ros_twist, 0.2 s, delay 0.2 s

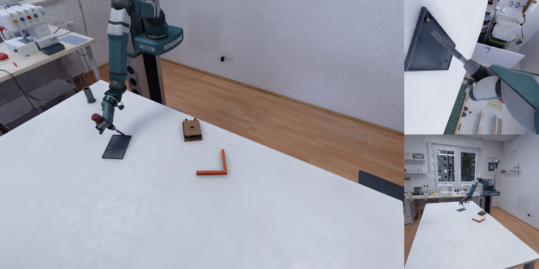R 210 -712 102, -37 -80 -48, 87 -48 12, 0, tips 35 65 102, 20 40 65, 5 40 64. Base. Camera 942 -1101 780, -31 63 -71, 89 46 2

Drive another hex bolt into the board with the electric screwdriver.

twist: {linear: {x: -0.040, y: -0.008, z: -0.076}, angular: {x: 0.54, y: -0.32, z: -0.29}}
gripper: {position: 0.000}
thumb: {thumb_x: 0.000, thumb_y: 0.000, thumb_z: 0.000}
index: {index_x: 0.000, index_y: 0.000, index_z: 0.000}
middle: {middle_x: 0.000, middle_y: 0.000, middle_z: 0.000}
cmd_vel: {linear: {x: 0.000, y: 0.000}, angular: {z: 0.00}}
